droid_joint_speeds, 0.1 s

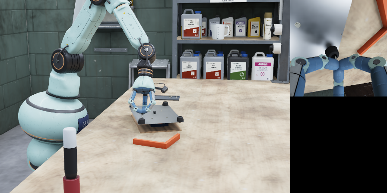R joints 27 20 111 -39 32 96, 384 -321 839, 0 -47 -88, 1 -88 47, 0, tips 0 -8 133, 7 4 132, -7 4 132. Torso joints 155. Base. Camera 685 -1849 1244, -18 96 -21, 98 18 -1

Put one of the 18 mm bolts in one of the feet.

[0.02, 0.00, -0.02, 0.10, 0.01, -0.11, 1.00, 0.000, 0.000, 0.000, 0.000, 0.000, 0.000, 0.000, 0.000, 0.000, 0.000, 0.000, 0.000, 0.00]
